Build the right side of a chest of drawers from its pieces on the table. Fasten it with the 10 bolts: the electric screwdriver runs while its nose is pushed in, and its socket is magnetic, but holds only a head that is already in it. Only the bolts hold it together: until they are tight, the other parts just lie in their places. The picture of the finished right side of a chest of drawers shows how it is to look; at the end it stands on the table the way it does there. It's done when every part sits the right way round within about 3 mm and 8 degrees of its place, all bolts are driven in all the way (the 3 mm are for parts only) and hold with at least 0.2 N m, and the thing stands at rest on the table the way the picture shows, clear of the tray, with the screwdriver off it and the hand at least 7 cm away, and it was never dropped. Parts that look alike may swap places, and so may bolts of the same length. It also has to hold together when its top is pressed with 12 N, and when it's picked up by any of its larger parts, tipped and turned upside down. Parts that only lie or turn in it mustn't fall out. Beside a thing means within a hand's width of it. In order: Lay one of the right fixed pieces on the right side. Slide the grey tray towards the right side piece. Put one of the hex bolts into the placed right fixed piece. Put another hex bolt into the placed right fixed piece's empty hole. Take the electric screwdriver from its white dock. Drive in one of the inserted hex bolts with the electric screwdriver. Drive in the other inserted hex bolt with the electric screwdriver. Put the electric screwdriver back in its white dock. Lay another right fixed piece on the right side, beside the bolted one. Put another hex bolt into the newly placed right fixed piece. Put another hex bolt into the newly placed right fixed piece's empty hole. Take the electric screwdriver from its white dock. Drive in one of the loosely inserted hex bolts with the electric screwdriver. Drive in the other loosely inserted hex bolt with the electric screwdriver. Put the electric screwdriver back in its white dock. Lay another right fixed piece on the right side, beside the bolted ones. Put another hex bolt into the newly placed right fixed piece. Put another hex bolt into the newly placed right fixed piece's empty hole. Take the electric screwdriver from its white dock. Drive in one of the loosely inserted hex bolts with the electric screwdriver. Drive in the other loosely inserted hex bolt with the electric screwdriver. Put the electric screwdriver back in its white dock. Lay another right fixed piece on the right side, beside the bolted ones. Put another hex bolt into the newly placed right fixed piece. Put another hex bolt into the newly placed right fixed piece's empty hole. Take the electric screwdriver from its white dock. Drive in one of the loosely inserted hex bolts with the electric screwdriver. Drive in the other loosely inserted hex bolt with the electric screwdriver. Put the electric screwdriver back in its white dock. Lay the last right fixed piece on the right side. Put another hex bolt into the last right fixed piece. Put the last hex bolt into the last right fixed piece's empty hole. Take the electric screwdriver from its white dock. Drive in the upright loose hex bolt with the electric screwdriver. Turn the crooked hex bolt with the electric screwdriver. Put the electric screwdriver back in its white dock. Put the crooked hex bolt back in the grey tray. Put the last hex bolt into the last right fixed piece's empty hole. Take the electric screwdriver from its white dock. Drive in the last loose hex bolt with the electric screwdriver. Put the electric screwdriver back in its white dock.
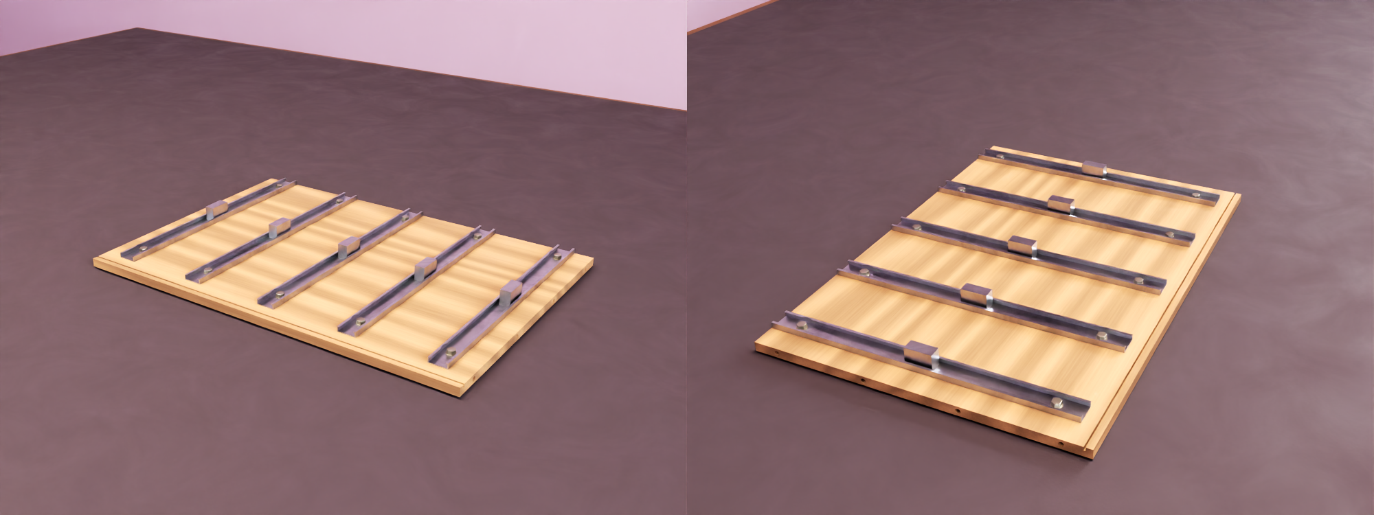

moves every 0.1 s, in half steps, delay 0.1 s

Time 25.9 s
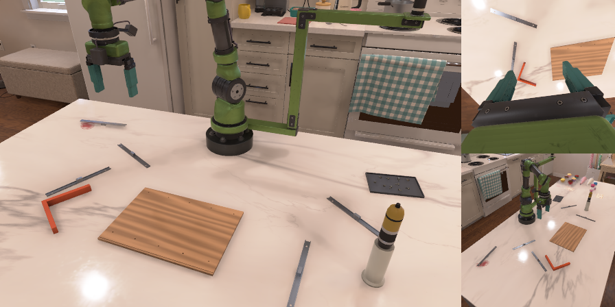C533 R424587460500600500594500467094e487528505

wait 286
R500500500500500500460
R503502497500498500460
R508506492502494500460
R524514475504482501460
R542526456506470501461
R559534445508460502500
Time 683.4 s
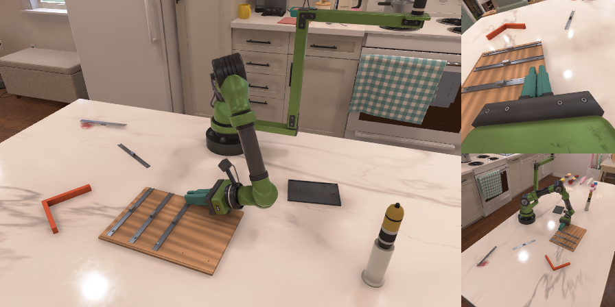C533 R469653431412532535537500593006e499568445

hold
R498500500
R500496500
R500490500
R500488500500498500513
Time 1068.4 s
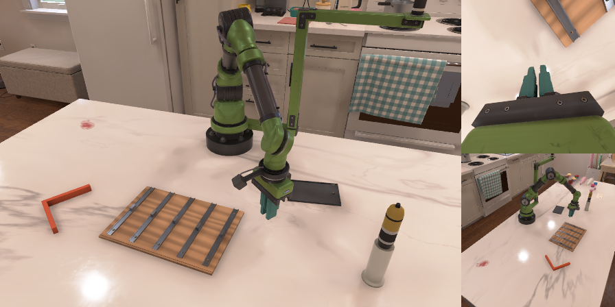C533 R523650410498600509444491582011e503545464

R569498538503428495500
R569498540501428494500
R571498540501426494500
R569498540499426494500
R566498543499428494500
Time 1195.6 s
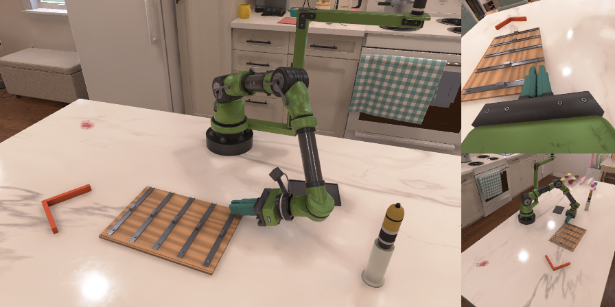C533 R500652419412532535537501593006e536577451

hold
hold
hold
hold
hold
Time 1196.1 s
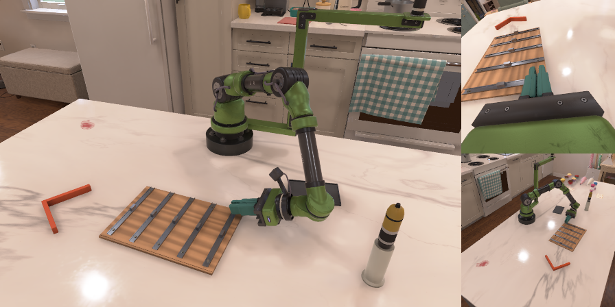C533 R500652419412532535537501593006e536577451

hold
hold
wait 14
R502500500
R502494500
R500490500
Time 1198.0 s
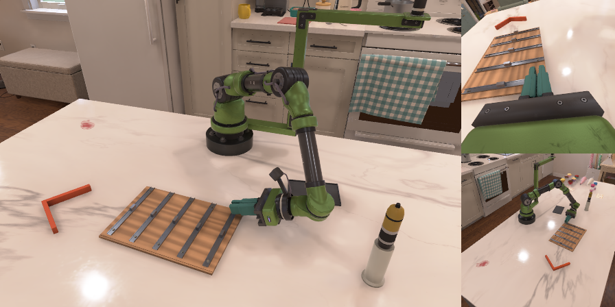C533 R500651420412532535537501593006e536577451

R500490500
R500492500
hold
hold
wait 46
R498504498500502498500
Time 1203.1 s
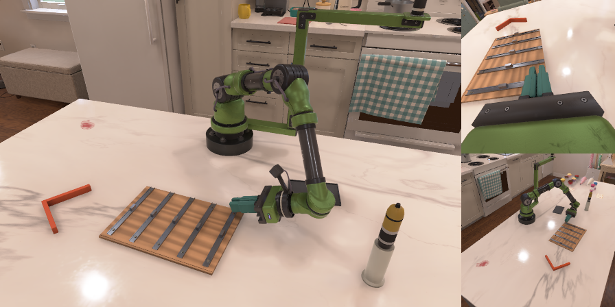C533 R500650419412532535537501593006e536575452

R498506498
R498508498
R500506500
hold
hold
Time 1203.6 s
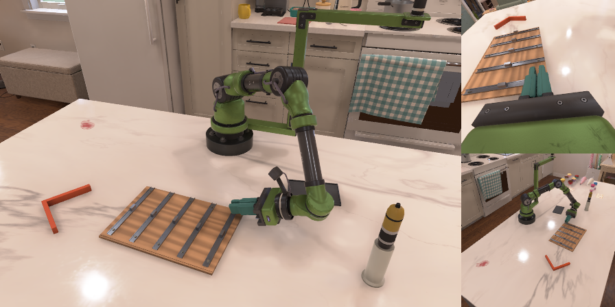C533 R500651419412533535538500593006e536577451

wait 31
R498504500
R498506500
R500506500
hold
hold
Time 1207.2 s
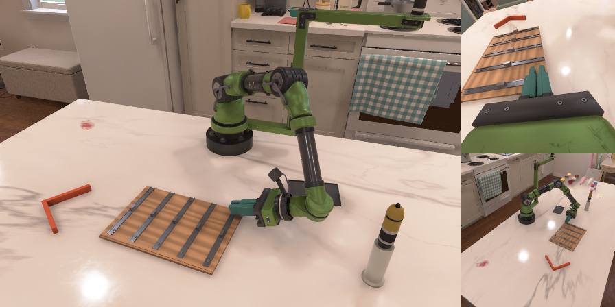C533 R500652419412533535538500593006e536577451

hold
R500502500
R502502500
hold
hold
hold
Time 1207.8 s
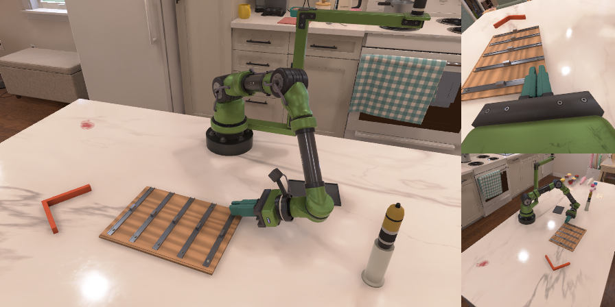C533 R500652419412533535537500593006e536577451

hold
hold
hold
hold
hold
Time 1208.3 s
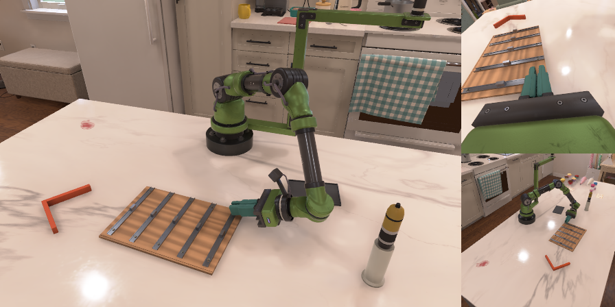C533 R500652419412533535537500593006e536577451

hold
hold
hold
hold
hold
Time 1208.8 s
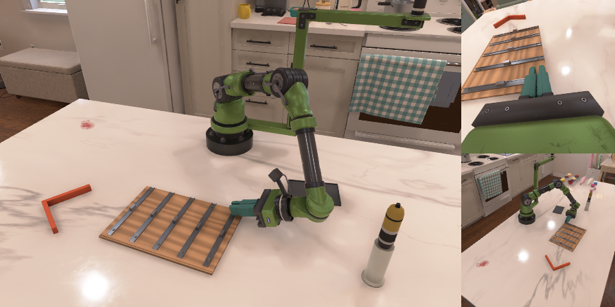C533 R500652419412533535537500593006e536577451

hold
hold
hold
hold
hold
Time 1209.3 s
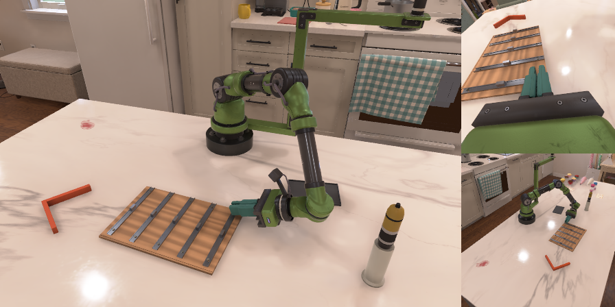C533 R500652419412533535537500593006e536577451

hold
hold
hold
hold
hold
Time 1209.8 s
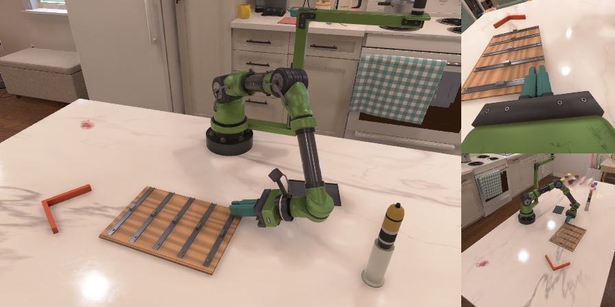C533 R500652419412533535537500593006e536577451

hold
hold
hold
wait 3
R500502500
hold
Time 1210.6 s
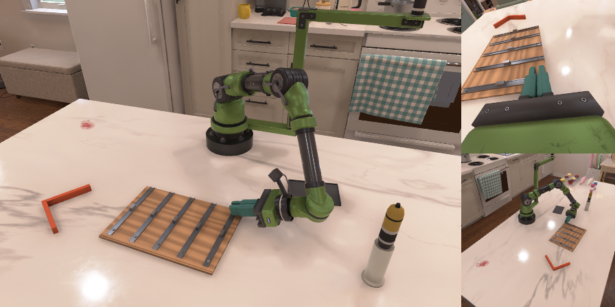C533 R500652419412533535537500593006e536577451

R502504500
hold
R500502500
hold
hold
hold
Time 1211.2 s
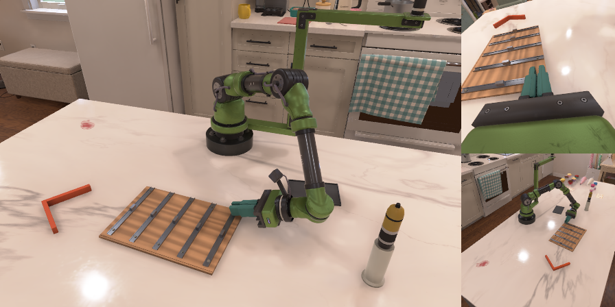C533 R500653419412533535538500593006e536578451

hold
hold
hold
hold
hold
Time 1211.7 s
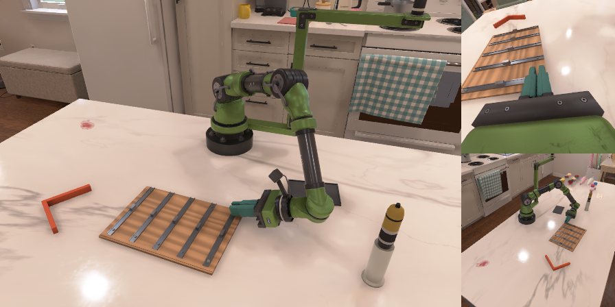C533 R500653419412533535538500593006e536578451

hold
hold
hold
hold
hold
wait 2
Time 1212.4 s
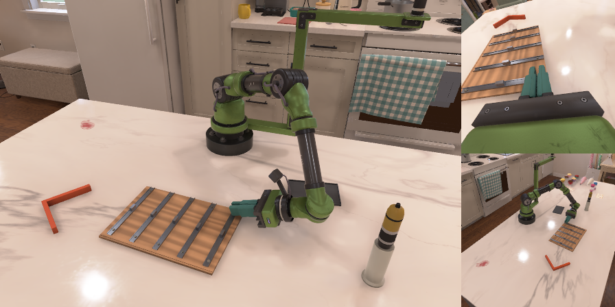C533 R500653419412533535538500593006e536578451

hold
hold
hold
hold
hold
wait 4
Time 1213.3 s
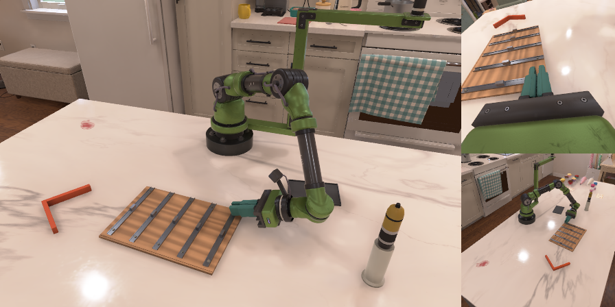C533 R500653419412533535538500593006e536578451

hold
hold
hold
hold
hold
hold
R500500500
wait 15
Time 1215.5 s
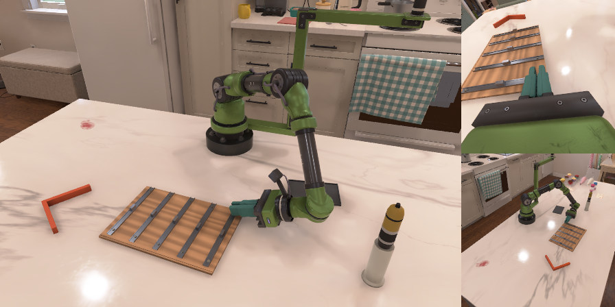C533 R500653419412533535537500593006e536578451

hold
hold
hold
hold
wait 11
R500500500498500500514
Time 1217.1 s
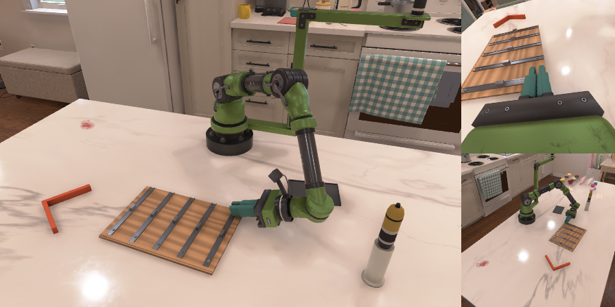C533 R500653419412533535537500593006e536578451

R500500500498500500504
R500498500500500500500
R500496500
R500494500
R500492500
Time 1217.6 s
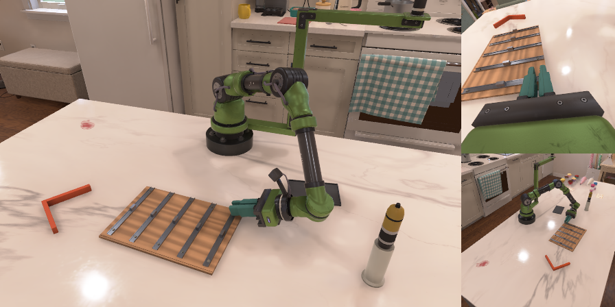C533 R500652419412533535537501593010e536577451

R500488500500500500513
R500488500
R498490500
hold
R500498502
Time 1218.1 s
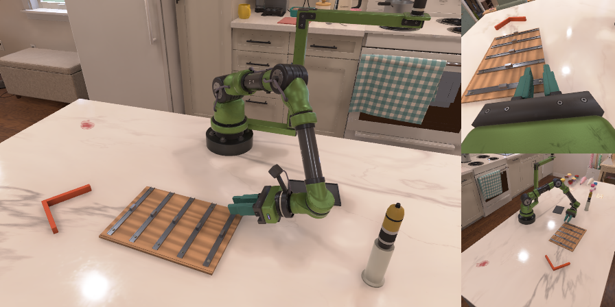C533 R500650419412533535537501593023e536575452

hold
hold
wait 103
R500498498
R503494497498500498500
R511484488495498493529
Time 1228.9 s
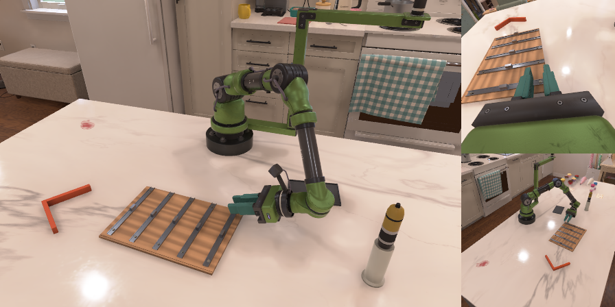C533 R500649419413533535538501593023e536575452

R526470473489496483500
R542458456479494473500
R558450443471494463500
R568446433469496456500
R577446429465496453500
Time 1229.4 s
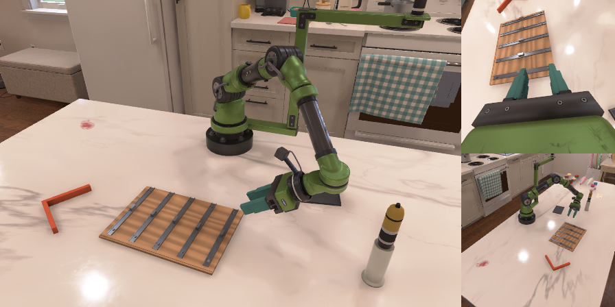C533 R511639409422558524535509593050e533565456

R583448428463500453500
R587448431464504451500
R588448435466506450500
R591446438466508450500
R593442441464508449500
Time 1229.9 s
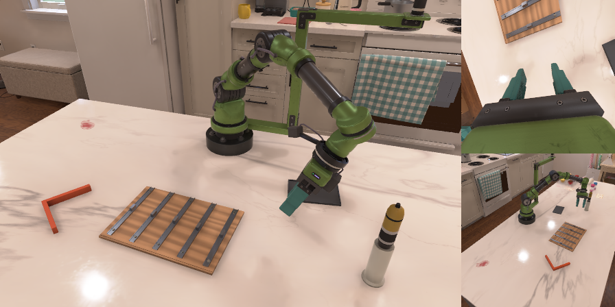C533 R534625390457590500544521587052e526557459

R591434442466510450500
R587426448470512450500
R582422454473512453500
R583424457475512454500
R590440454474514449500
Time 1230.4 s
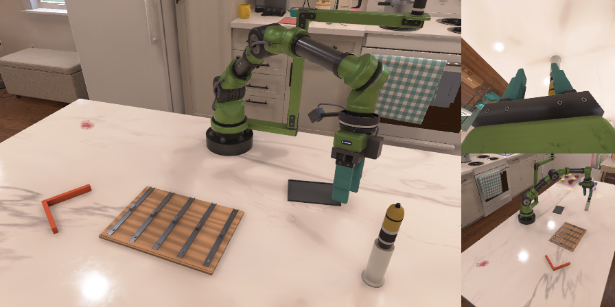C533 R557605376499597475562521576052e522554460

R590462454476516450500
R582486461479514454500
R564502471485510464500
R536510485493506478500
R513512495
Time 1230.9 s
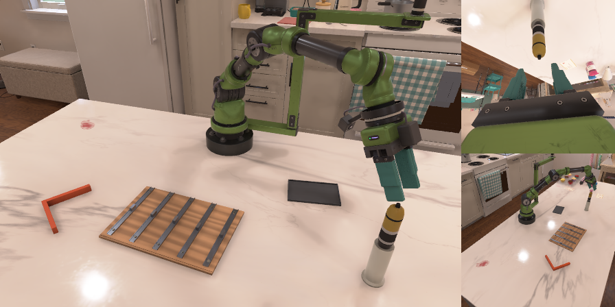C533 R578598367530585457576506565052e521554459

R502508498498502498500
R500504500
hold
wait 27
R500502500
R500514500503500503500
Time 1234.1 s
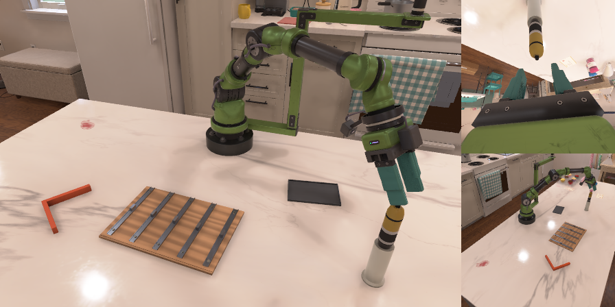C533 R578599366532584456577505564052e521554459

R500528502507500504500
R500552502513500507500
R500574502518500510500
R500584500522498511500
R500580500522498511500
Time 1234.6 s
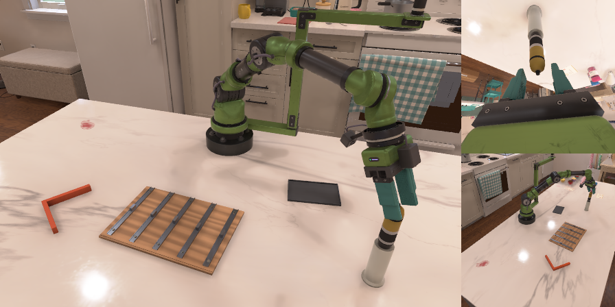C533 R578610367527589464576503564052e524560455

R498558500514500509500
R500532500
R500512500502500500500
hold
hold
